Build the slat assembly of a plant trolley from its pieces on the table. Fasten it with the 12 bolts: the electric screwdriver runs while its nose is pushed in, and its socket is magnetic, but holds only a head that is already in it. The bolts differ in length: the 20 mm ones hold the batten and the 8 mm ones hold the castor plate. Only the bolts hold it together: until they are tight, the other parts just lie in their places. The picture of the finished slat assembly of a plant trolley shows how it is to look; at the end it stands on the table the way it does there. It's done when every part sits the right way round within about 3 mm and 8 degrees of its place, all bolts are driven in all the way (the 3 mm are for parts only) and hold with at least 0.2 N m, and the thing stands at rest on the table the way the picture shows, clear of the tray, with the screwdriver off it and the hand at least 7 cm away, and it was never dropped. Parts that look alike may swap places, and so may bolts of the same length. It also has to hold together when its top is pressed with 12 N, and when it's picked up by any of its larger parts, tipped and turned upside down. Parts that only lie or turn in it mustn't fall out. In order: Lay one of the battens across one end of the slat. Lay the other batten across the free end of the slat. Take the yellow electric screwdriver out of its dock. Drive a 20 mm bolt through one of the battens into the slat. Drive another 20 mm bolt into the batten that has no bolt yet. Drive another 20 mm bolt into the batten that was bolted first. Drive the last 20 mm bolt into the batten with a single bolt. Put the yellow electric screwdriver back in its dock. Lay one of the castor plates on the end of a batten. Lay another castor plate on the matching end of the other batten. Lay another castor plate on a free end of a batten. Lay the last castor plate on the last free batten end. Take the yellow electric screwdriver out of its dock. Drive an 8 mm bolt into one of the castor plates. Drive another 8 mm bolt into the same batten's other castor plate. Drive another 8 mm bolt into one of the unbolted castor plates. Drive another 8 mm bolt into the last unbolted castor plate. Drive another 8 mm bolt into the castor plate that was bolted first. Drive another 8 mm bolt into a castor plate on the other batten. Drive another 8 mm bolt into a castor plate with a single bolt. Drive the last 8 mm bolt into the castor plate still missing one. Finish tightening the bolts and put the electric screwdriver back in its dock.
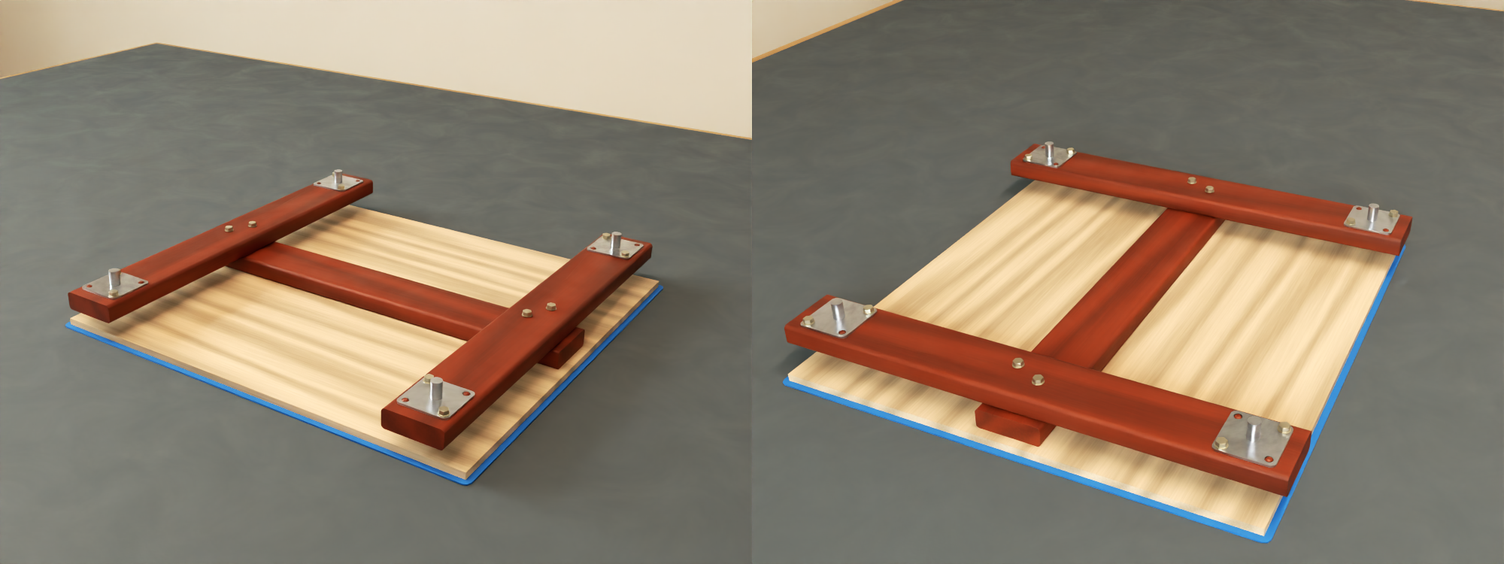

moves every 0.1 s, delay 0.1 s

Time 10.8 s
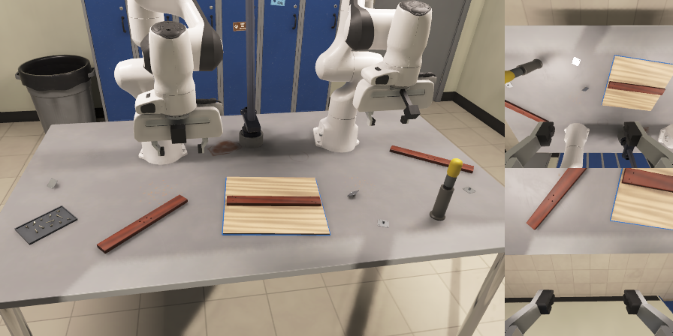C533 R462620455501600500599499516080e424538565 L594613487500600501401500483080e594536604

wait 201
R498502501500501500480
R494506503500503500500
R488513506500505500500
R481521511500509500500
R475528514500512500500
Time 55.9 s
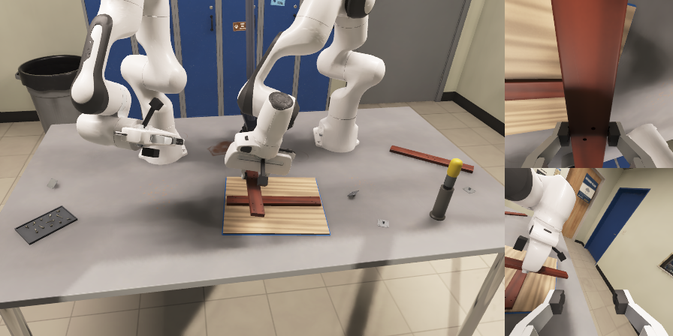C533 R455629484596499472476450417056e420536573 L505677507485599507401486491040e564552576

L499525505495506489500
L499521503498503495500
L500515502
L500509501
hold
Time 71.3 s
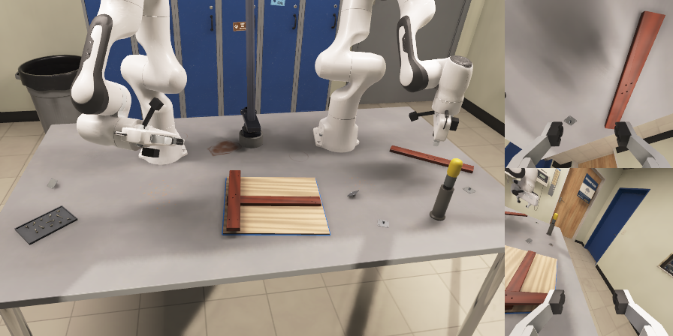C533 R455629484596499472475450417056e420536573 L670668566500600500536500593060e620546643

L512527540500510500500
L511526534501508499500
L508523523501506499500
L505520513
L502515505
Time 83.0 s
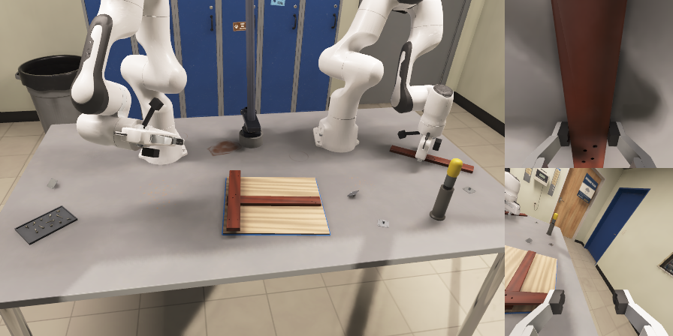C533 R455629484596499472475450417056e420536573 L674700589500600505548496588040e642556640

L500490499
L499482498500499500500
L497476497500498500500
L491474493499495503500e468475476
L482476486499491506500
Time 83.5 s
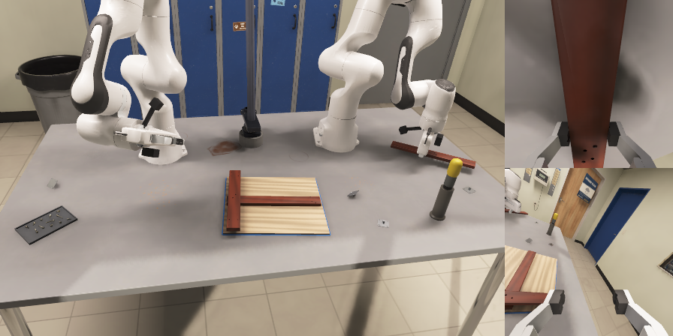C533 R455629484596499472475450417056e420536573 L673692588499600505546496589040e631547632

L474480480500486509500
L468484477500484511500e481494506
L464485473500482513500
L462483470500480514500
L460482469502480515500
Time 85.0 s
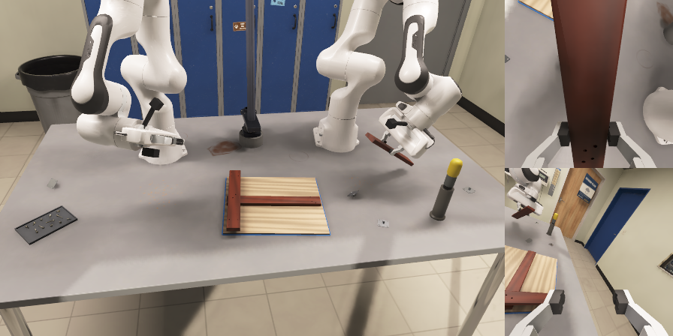C533 R455629484596499472476450417056e420536573 L618665545435576493459474588040e631547635

R512501502495498501500 L461482468511486517500
R524502503491496502497 L460482468512487517500
R535504505487495503500 L460482468513487517500
R544504506484493504500 L461481468514488517500e522511476
R547505507482493504500 L461482469515489518500
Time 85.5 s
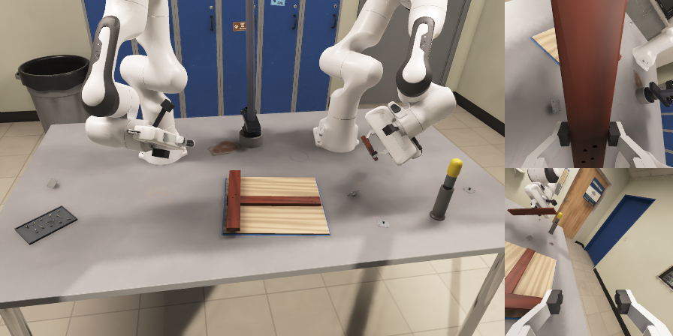C533 R467630485598499479483436425058e421537571 L595655526417554489452440564040e642551622

R549505507481492503500 L461482469515490518500
R549506508481492503500 L461483469515491517500
R550505507481492502500 L461482468516492517500
R550505508481493502500 L461482468517492518500
R550505507481493501500 L461482468517493518500
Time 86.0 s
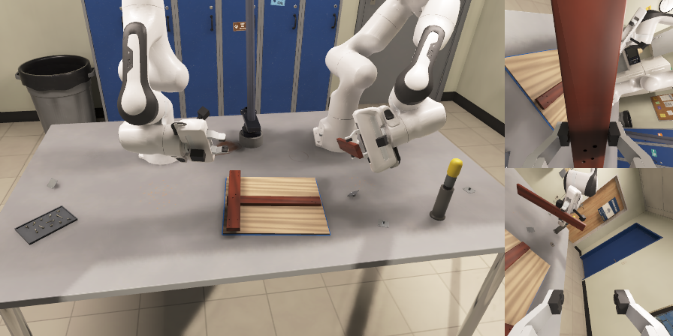C533 R490632489600499493495415447058e423538565 L577647511406532486465415538040e649557608

R551504507481492500500 L461483469517495518500
R550505507482492500500 L462484470516496517500
R550505508481492500500 L463485472515497516500
R548505507482493499500 L467489477512498512500
R546505506484494499500 L472494484509499508500
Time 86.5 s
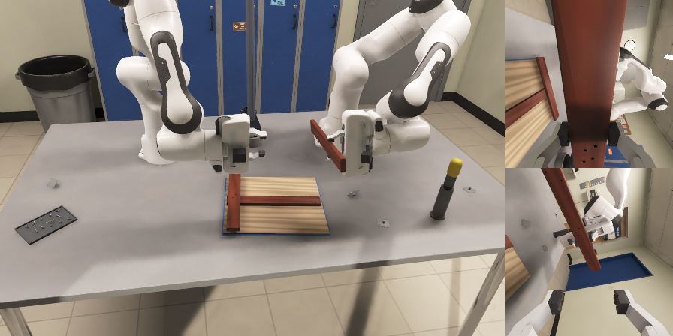C533 R520635493600499510501401484058e427543550 L555636494401505484494400506040e656570586

R539503505488496499500 L481497491505499505500
R531502505492497499500 L488500496
R520501503 L495501498
R511501501499500500500
R505500500
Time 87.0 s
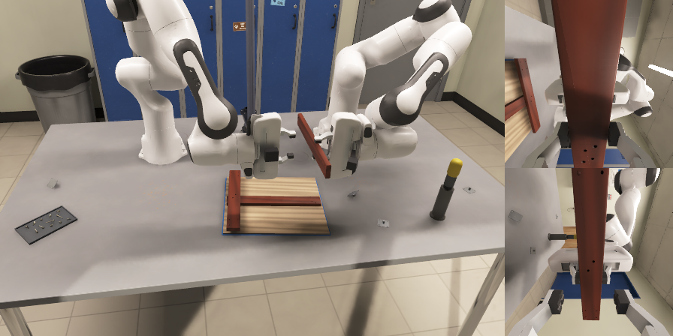C533 R536636496599499516499400500058e430547543 L548635490401500483500400501040e656573581

hold
L499500500
hold
hold
hold
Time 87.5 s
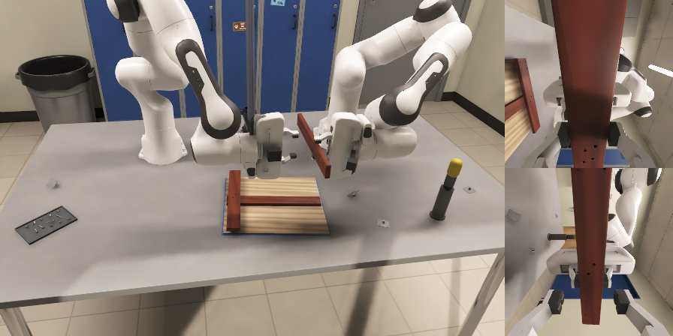C533 R537636496599500516500400500058e430547543 L548635490401500483500400500040e656573581

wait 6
L500500500
R501500501
R504499502
R508499503500500499500
R512499504500501497500
R516499505e501505491
R517499506500500498500
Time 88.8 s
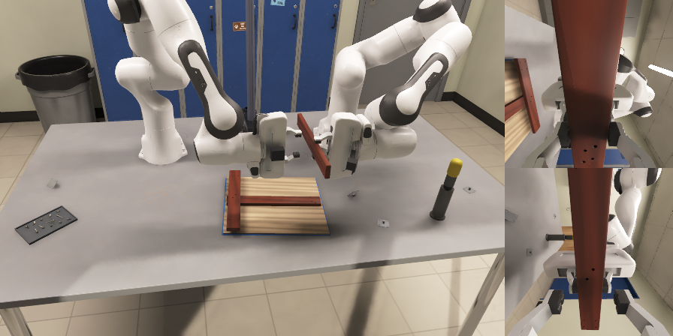C533 R541636498599497515497400500058e431548541 L548635490401500483500400500040e655573580

R516499504
R514499503
R511499502
R506499501500501500500
R503500500
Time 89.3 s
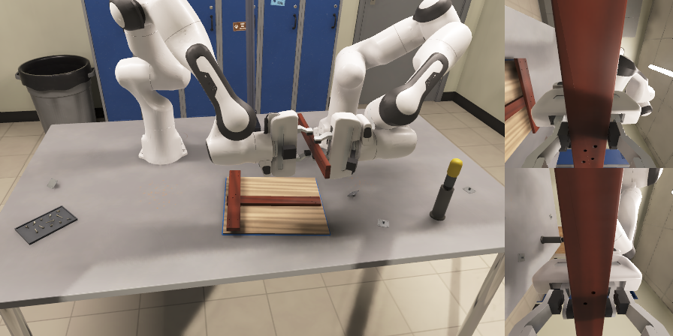C533 R548635499599496516496400500058e433550539 L548635490401500483500400500040e655573580

hold
hold
R499500500500500500460
R500500500500500500460
R500500500500500500460
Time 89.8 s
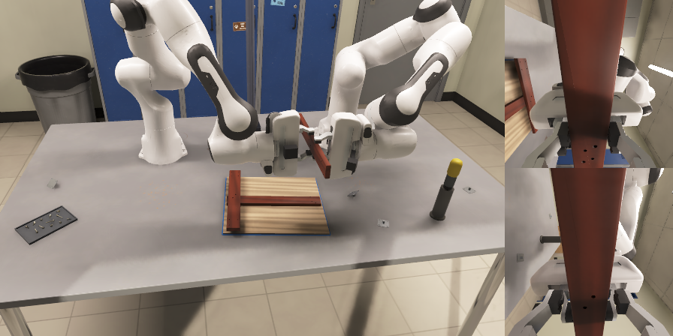C533 R549635500599496515496400500047e433550539 L548635490401500483500400500040e656573580

R500500500500500500460
R500500500500500500490
R500500500500500500490
R500500500500500500490
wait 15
L500500500500500500516
hold
hold
hold
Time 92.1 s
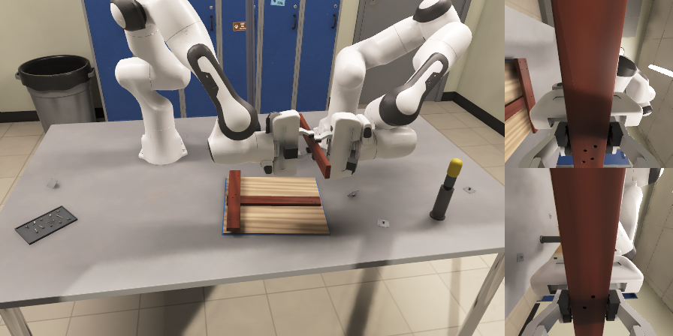C533 R549636500599496515496400500040e433550539 L548635490401500483500400500056e656573580

hold
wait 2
L503500500
L507500501
R497500500 L514500502
R494500499 L521500503500500499500
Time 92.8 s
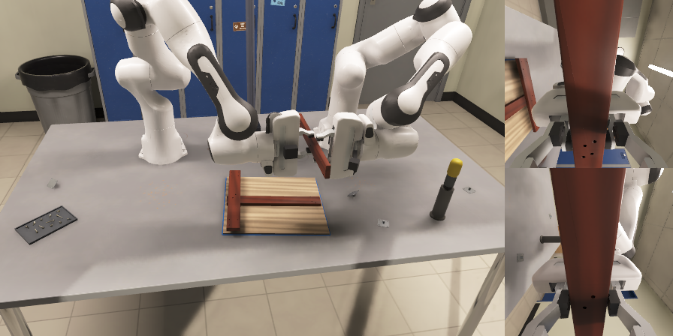C533 R548636500599496515496400500040e433550539 L551635491401500483500400500056e656573583

R488502498500500501500 L529501503497500496500
R483504498500500503500 L535500504494501491500
R483510500500500510500 L541500503490502485500e485470527
R489519504499499519500 L546501503487503479500
R496528507498500528500 L550502502485505475500
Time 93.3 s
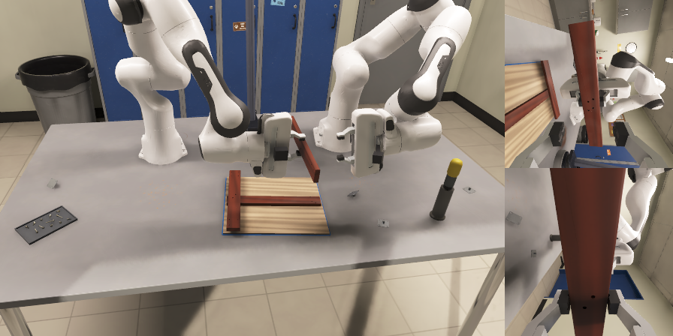C533 R541640499598510515510401500040e432547544 L570636493403519484479403514056e651561595

R501535509497501535500 L551501502484506473500
R504537510497501538500 L549501502485508473500
R504535510496502538500 L548501502486510474500
R503533508496502535500 L545500502488510477500
R503528507496502530500e526506507 L540500501490510480500
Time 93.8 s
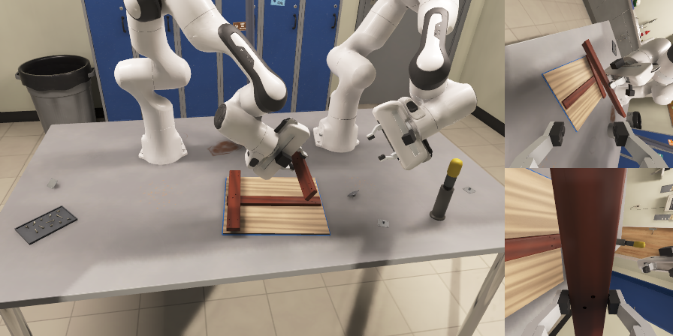C533 R541657504576563513563423503040e439547548 L594636494417554486445427540056e639549604

R503525506496503527500e529505514 L535501501492510482500
R503523507495502526500e530504519 L534500500493510483500
R503524507495502525500e531506520 L534500501493510483500
R503524507495502525500 L534500500493511483500
R502525508495502526500 L537501501494512481500
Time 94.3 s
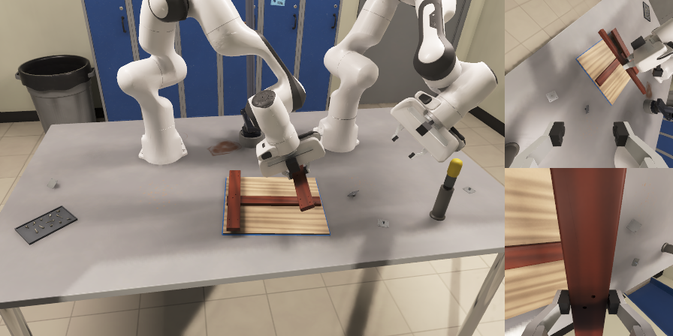C533 R543672508533594507594466504040e456551556 L615637495439578490435457562056e630544607

R501528508495502526500 L544500501494515478500
R500530507496501522500 L550500502494518476500
R500528504497501514500 L552500502496519475500
R500522501498500507500e518513504 L552500502498519475500
R500515501 L551500501499520476500
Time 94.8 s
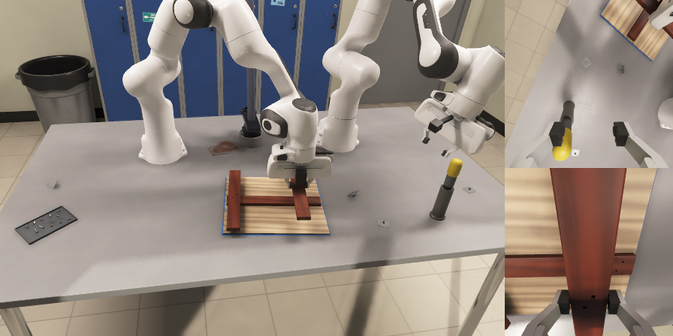C533 R543686510501600501600499502040e470559560 L640637497474597497447489584056e621541604

R500508501 L546503502500518478500
R500503500 L534506501501514483500
L522508500501509489500
L511507499500504494500
L503506500
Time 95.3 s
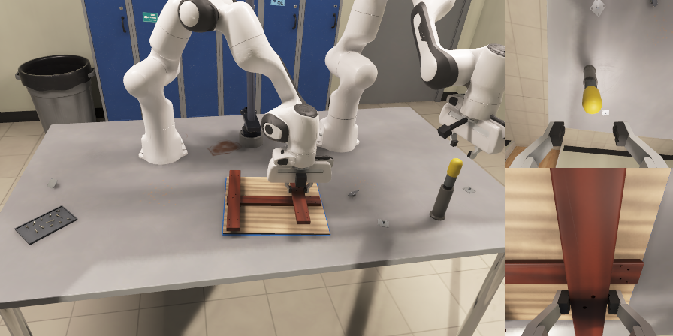C533 R543688510501600500600499503040e471560560 L657640497499600501466499594056e618540600

hold
hold
hold
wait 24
R503501500 L500502500
R508502500 L500506502500500499500
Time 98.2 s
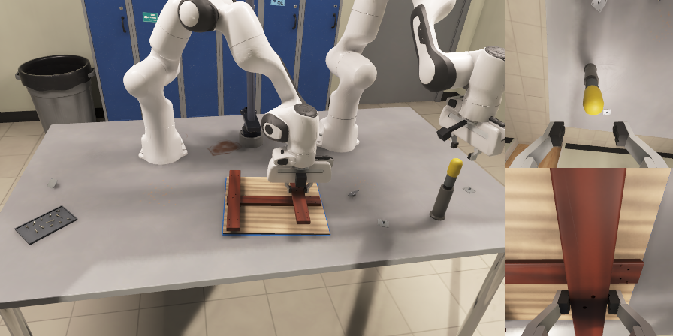C533 R543688510501600500600499503040e471560560 L656640497500600501466500594056e618540599

R515504501 L499512504
R521506501 L498518504500500498500
R524508501 L498521503
R523509500 L499522501
R517509500 L500520500
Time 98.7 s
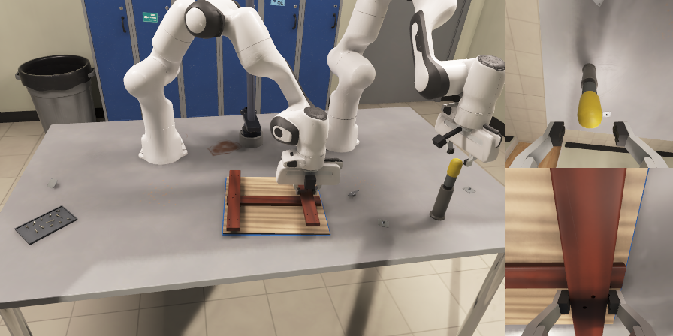C533 R553691511501600501600499503040e477567559 L656648499502600501466500594056e623542599

R510508500 L500518500
R504507500 L500514501
R501505500 L500509501
R500504500 L500504500500500500460
R500502500 L500501499500500500460
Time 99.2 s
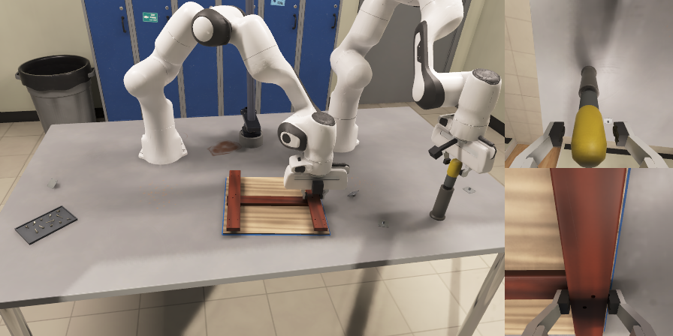C533 R556695511501600500600499503040e480570559 L656656499502600501466500594056e628545598

R500503500 L500500500500500500460
R500503500 L500500500500500500460e496498499
R500503500500500500500 L500500500500500500462
R500504500
hold
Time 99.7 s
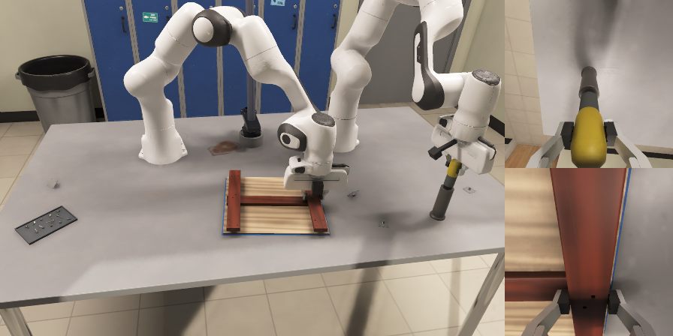C533 R556695511501600500600499503040e480570559 L656656499502600501466500594034e628544597

hold
hold
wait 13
R500502500500500500518
R500501500
R500500500
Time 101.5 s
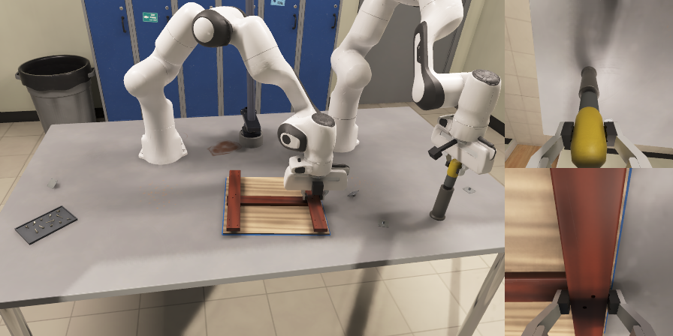C533 R556695511501600500600499502043e480570559 L656656499502600501466500594034e628544597

R500499500
R500497500
R500494500
R500488500
R500481500
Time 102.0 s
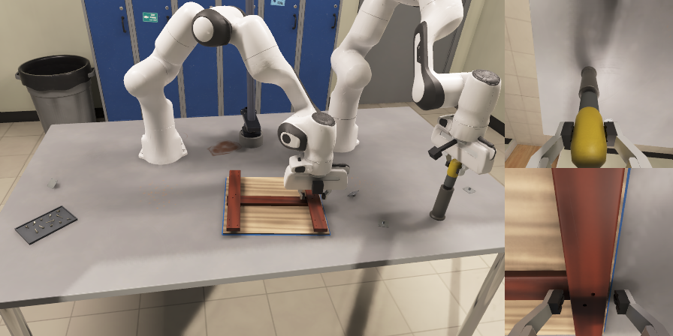C533 R556694511501600500600499502058e479570559 L656656499502600501466500594034e628544597

R500479500
R500484500
R500491500
R500496500
hold
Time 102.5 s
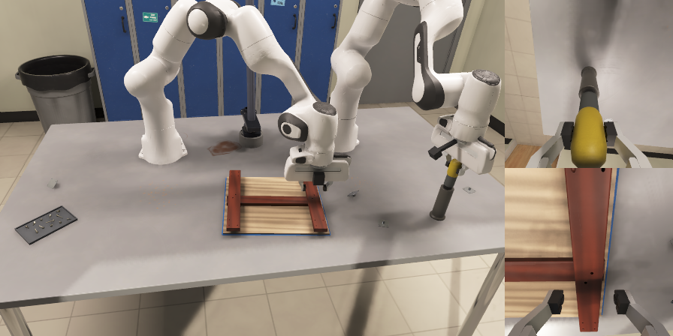C533 R556686511501600500600499502058e476565561 L656656499502600501466500594034e628544597

hold
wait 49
R500499500500500500460 L500499500
R499496500500500500460 L500495500
R494492499500499500460 L500487500
R484490497501498500460 L501478500
